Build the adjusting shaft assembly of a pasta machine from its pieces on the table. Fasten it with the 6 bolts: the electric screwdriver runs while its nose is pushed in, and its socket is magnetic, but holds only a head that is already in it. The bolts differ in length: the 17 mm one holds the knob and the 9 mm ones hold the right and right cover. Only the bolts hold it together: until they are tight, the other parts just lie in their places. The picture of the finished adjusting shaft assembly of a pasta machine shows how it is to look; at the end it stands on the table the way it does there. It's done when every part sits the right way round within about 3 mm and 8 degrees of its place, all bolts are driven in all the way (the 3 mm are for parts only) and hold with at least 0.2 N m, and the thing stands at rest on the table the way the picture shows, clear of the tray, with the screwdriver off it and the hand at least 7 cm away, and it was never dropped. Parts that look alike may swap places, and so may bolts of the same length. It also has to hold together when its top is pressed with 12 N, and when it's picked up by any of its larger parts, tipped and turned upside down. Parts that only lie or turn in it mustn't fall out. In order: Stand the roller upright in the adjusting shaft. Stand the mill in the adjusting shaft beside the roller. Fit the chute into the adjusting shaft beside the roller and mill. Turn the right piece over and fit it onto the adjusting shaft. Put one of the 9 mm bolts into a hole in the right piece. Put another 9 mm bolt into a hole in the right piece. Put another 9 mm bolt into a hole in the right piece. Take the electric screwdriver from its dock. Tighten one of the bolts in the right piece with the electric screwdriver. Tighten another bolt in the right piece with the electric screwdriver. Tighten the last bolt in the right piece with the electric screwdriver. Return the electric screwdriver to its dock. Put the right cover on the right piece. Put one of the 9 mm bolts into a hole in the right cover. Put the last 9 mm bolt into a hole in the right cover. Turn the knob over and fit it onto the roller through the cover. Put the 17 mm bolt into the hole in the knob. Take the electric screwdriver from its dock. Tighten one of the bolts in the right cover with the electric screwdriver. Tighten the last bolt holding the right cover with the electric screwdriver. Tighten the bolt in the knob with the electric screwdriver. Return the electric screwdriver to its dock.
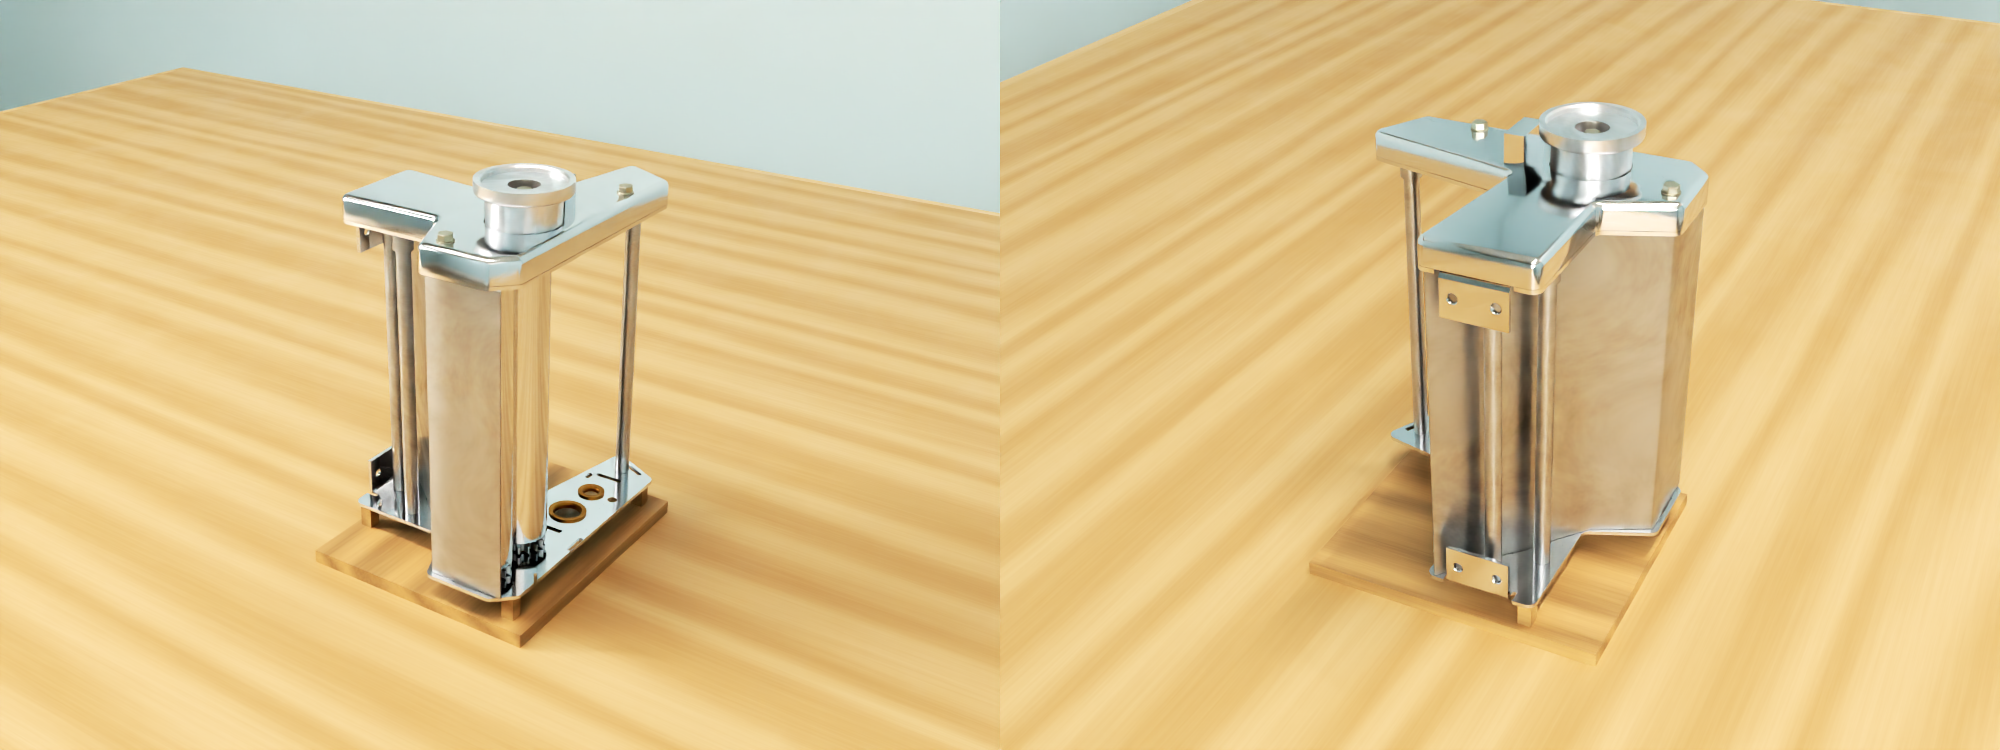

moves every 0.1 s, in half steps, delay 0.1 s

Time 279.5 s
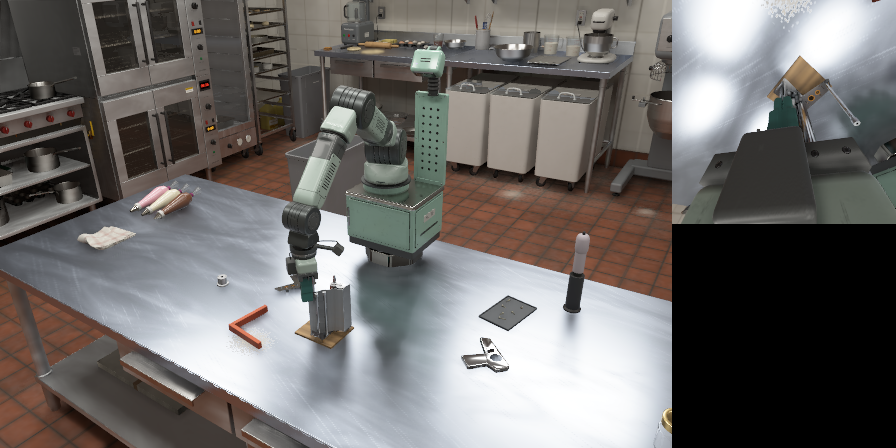C525 R473703568500600500477500597000e507590619

R501500503
hold
R499500502
R500500500
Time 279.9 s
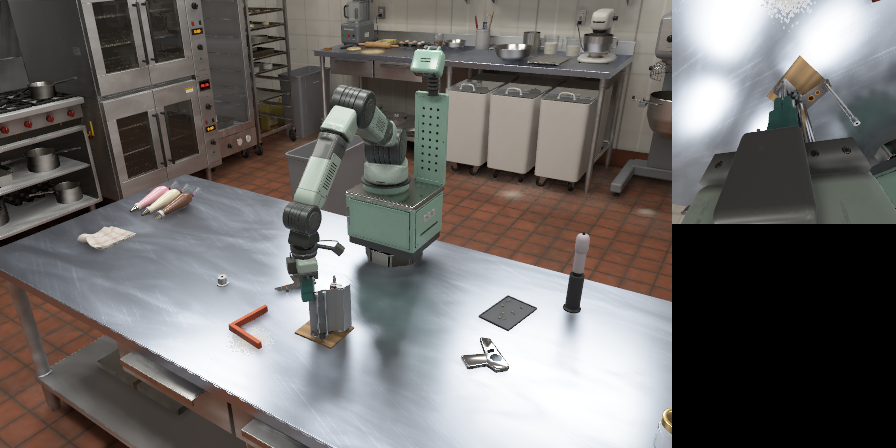C525 R473703568499600500477500597000e507590619

hold
hold
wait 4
R497500498
hold
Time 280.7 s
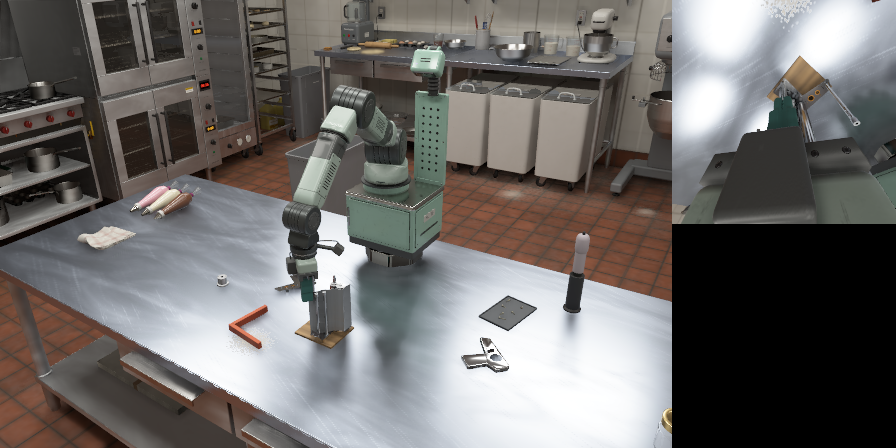C525 R473703568500600500477500597000e507590619

R497500498
R499500497
hold
R500500500
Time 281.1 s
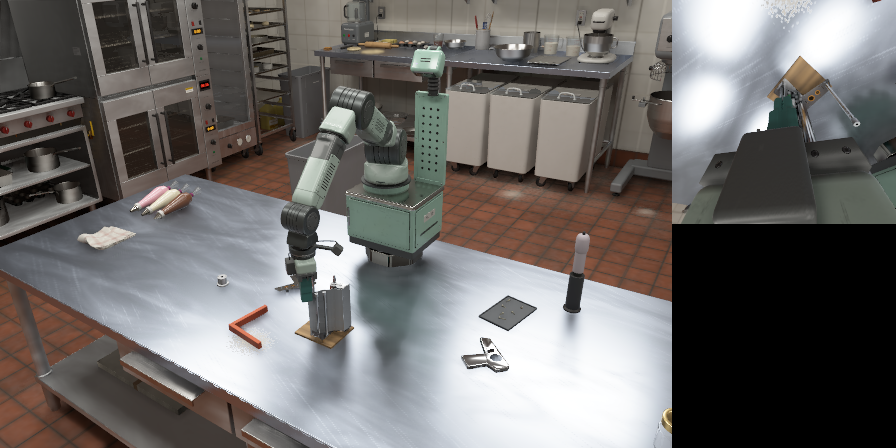C525 R472703568500600500477500597000e506590619

hold
R501500503
hold
R499500502
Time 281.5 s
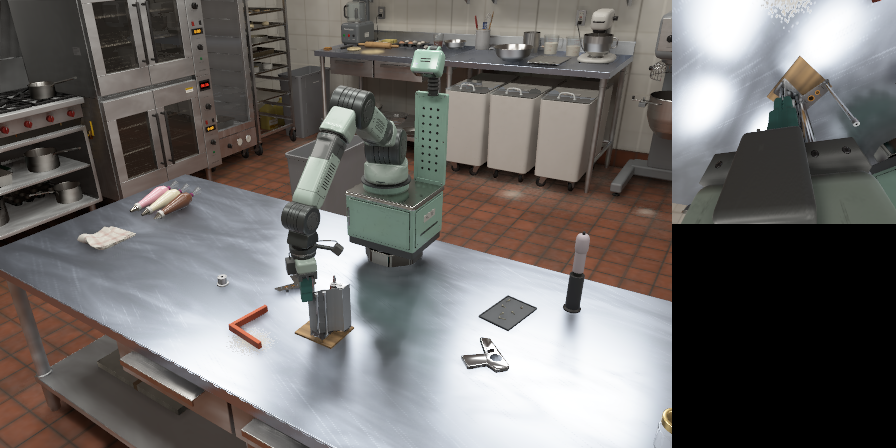C525 R472703568500600500477500597000e507590619

R497502501
hold
R497500498
hold
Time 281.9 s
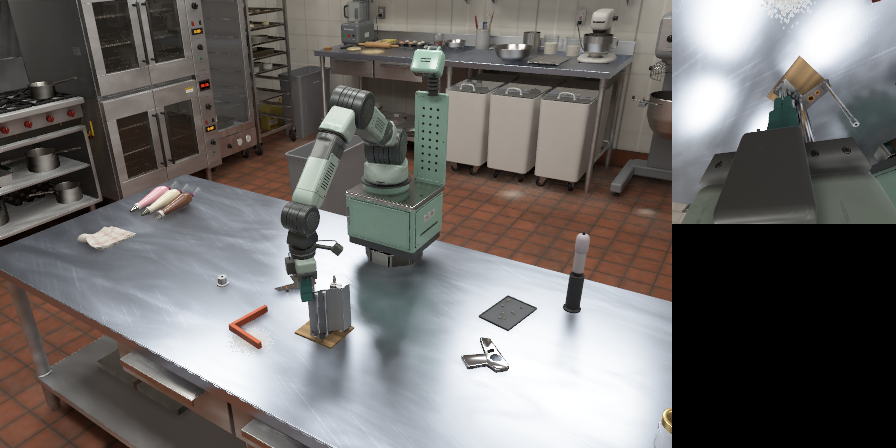C525 R472703568500600500477500597000e506590619

R499500497
R500500500
hold
hold
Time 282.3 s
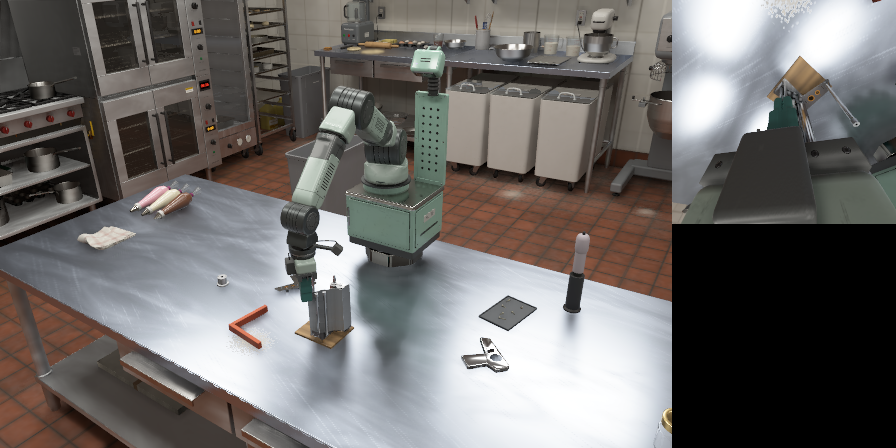C525 R472703568500600500477500597000e506590619

hold
hold
hold
hold
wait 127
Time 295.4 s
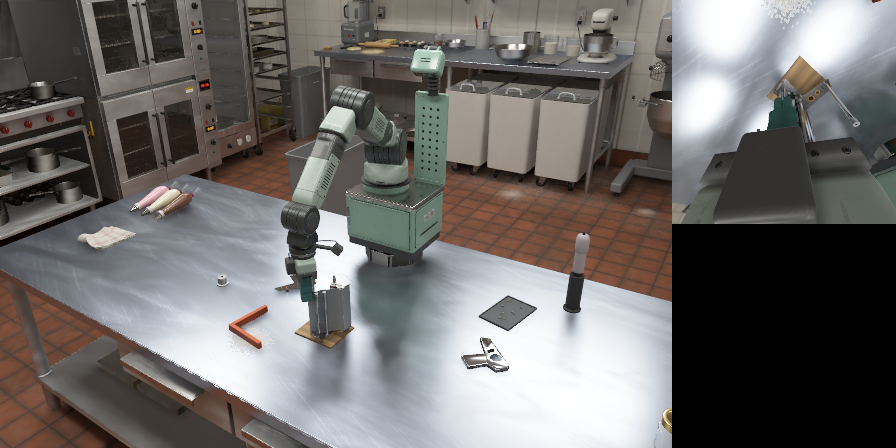C525 R472703568500600500477500597000e506590619

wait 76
R500498500
R498498499500500500500
R498498499503500499500
R498498499
R498498499501500498500
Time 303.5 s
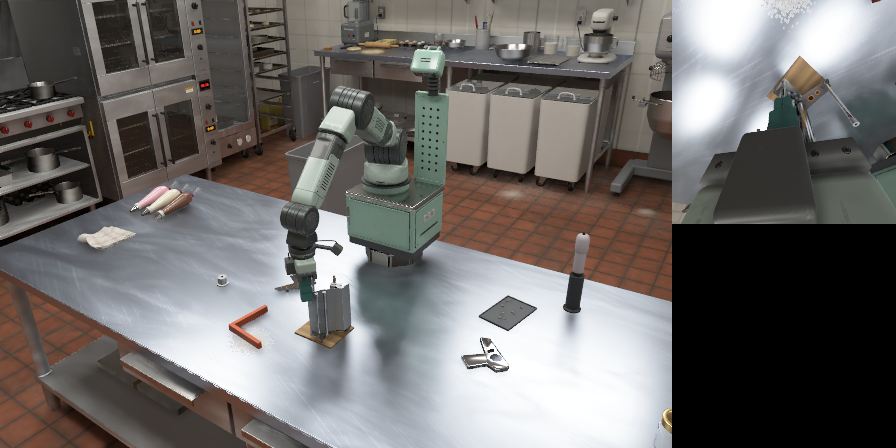C525 R472702568501600501477499597000e506591619

hold
hold
hold
hold
hold
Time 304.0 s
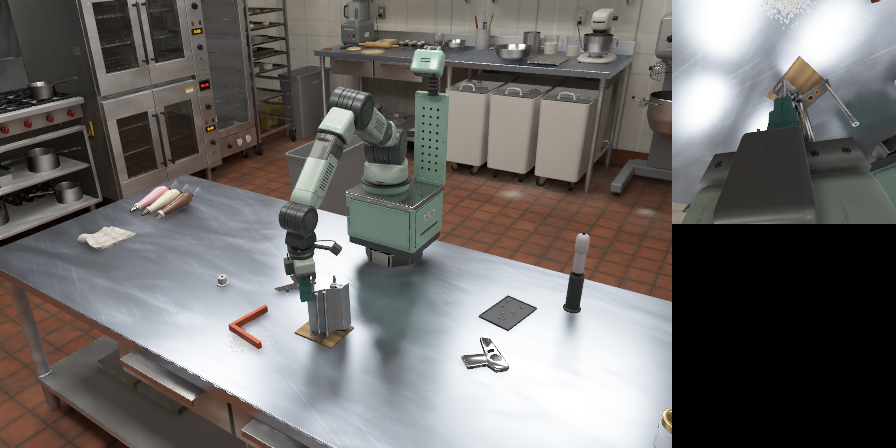C525 R472702568501600501477499597000e506591619

R503500499
R503502499
hold
R500504500
hold
R500500500
hold
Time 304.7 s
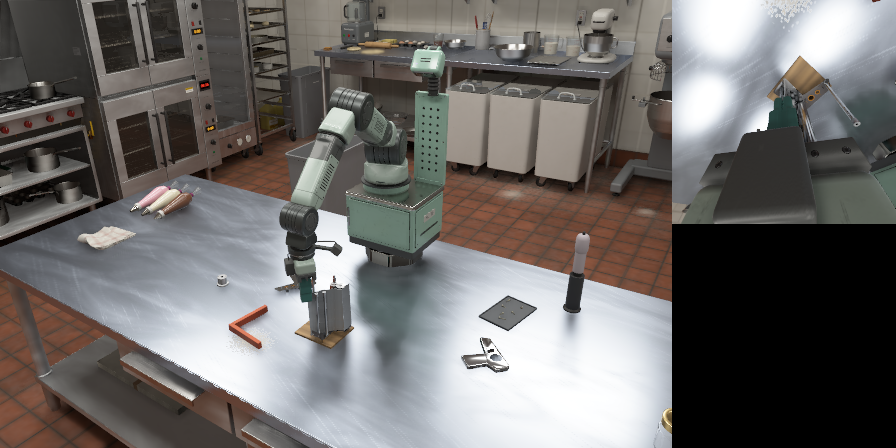C525 R472703568501600501477499597000e506591619

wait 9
R501500498
hold
R501500498
R501500498
hold
R501500498500500500500
hold
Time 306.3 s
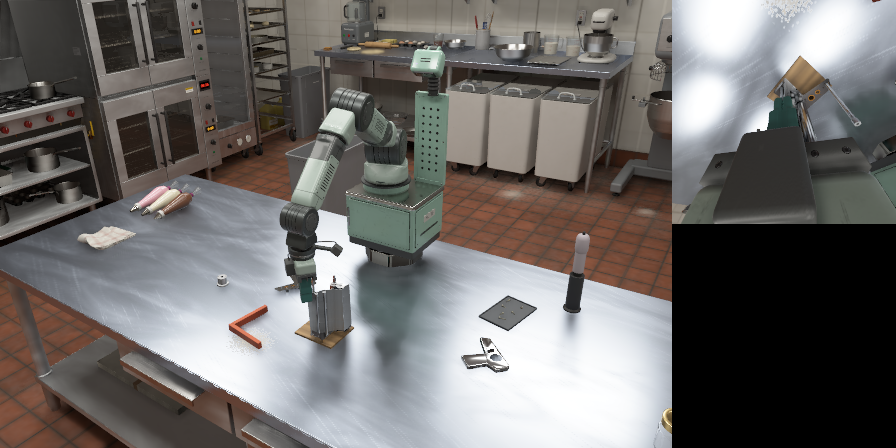C525 R472703567501600502477499597000e506591619

hold
R499500502
hold
hold
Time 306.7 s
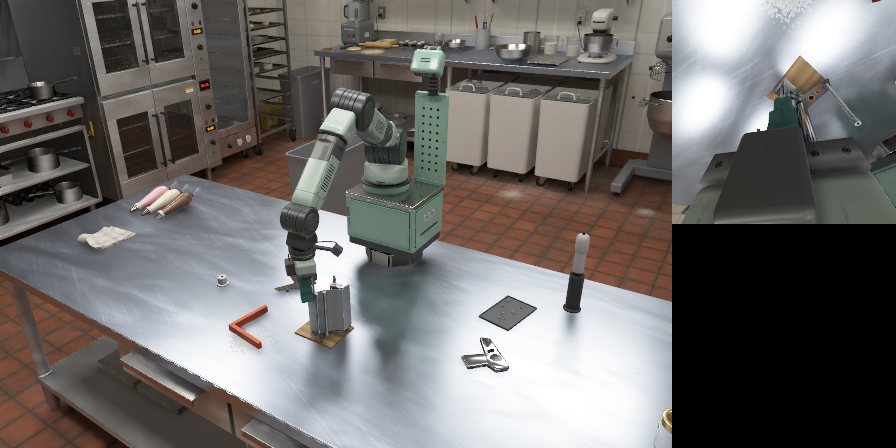C525 R472703568501600502477499597000e506591618

R498500499
hold
R498500499
hold
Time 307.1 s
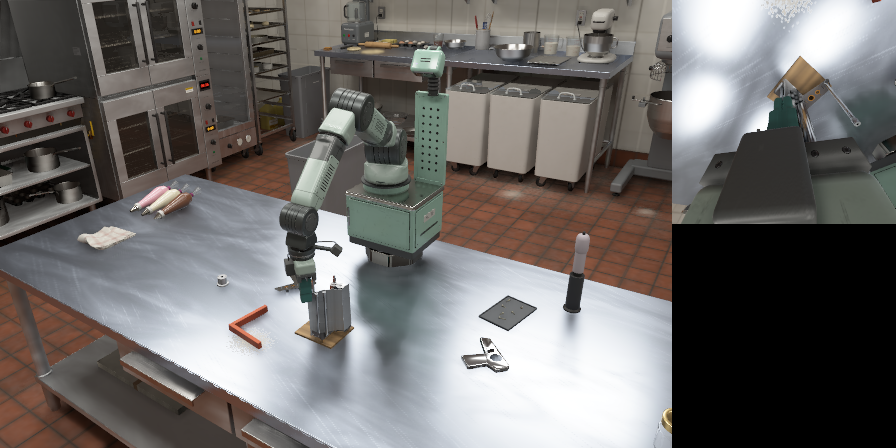C525 R472703567501600502477499597000e506591618

hold
hold
R500500500
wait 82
R502500501
hold
hold
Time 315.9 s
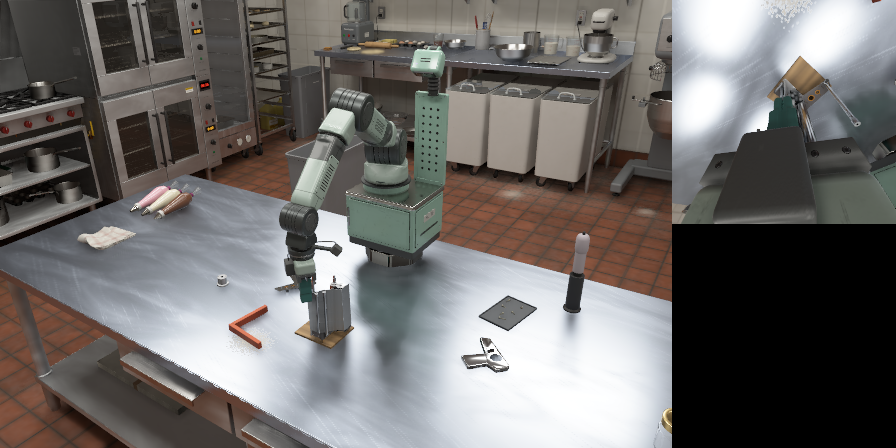C525 R472703568501600502477499597000e506591619

hold
hold
R502500501
hold
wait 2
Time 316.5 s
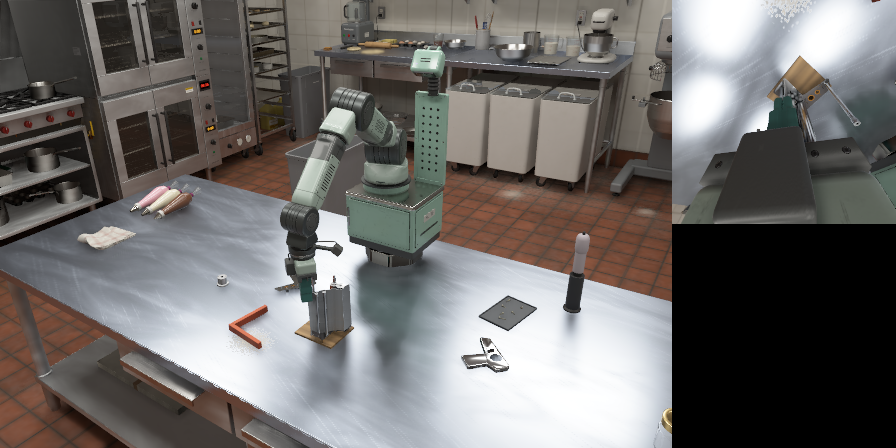C525 R472703568501600501477499597000e506591619

R503500499
hold
hold
hold
hold
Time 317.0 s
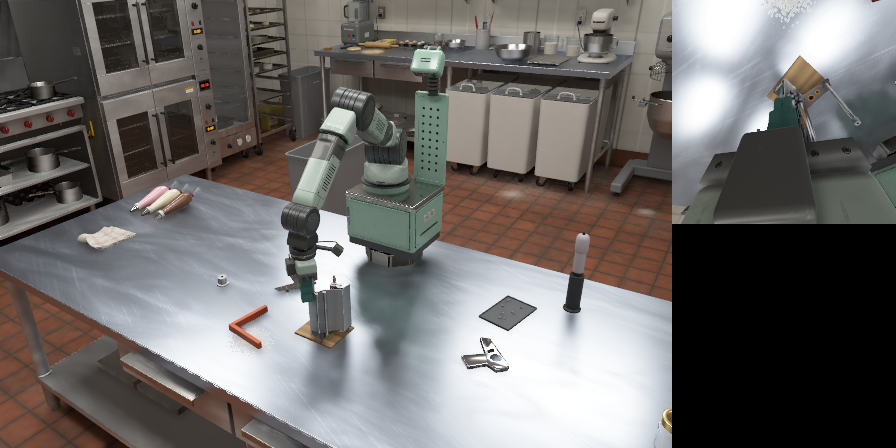C525 R473703568500600502477499597000e507591618

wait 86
R502502501
R501502503498500499500
R501500503497500501500
hold
hold
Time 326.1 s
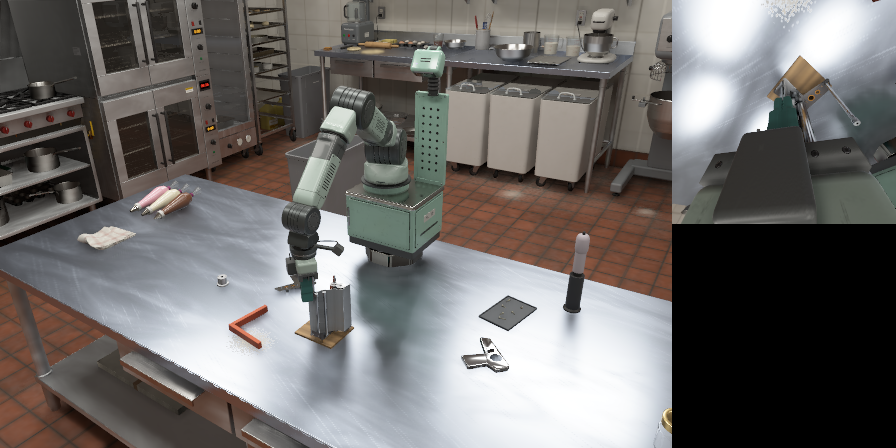C525 R473703568500600500477500597000e507590619

R500502500500498500500
hold
R500500500500498500500
hold
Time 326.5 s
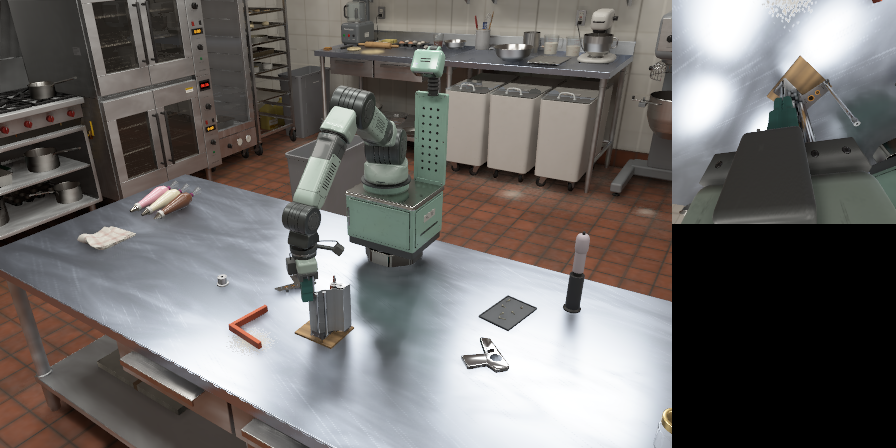C525 R473703568500600500476500597000e507590619

R500500500500502500500
R499502502500504500500
R499500502500504500500
R499500502500504500500
hold
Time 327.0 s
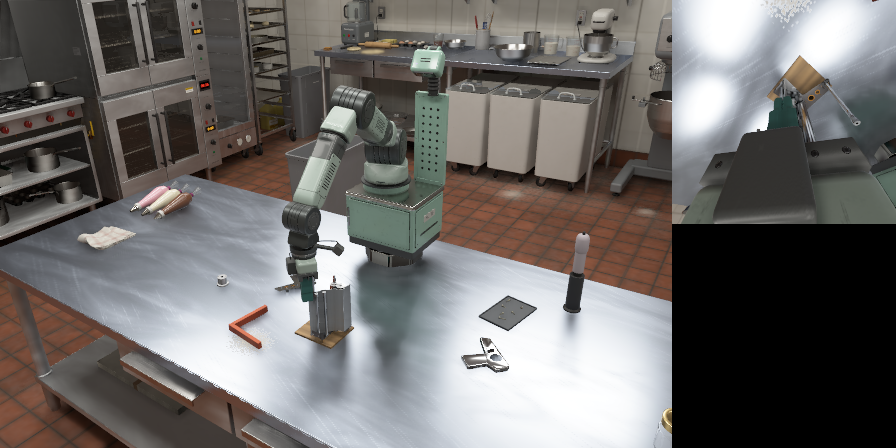C525 R473703568500600500478500597000e507590619

hold
R500502500500500500500
R500502500500498500500
hold
R501500498
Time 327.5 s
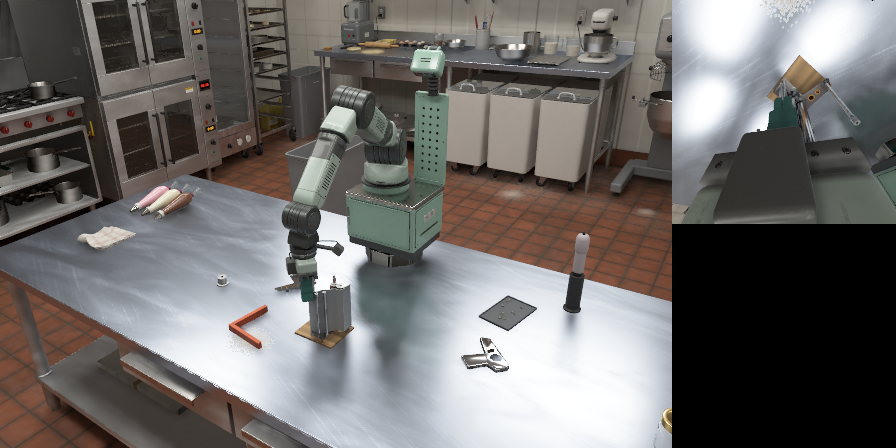C525 R473703568500600500478500598000e507590619

hold
hold
hold
hold
hold
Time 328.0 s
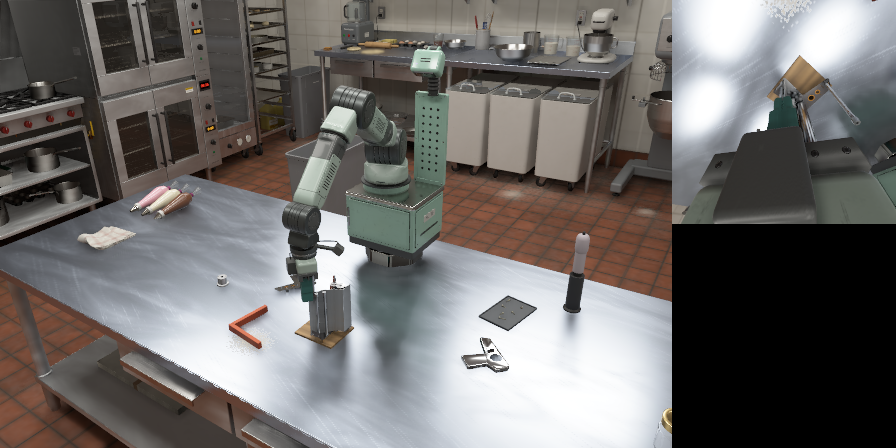C525 R473703568500600500478500597000e507590619

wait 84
R500502500500500500514
R500502500500500500509
hold
hold
hold
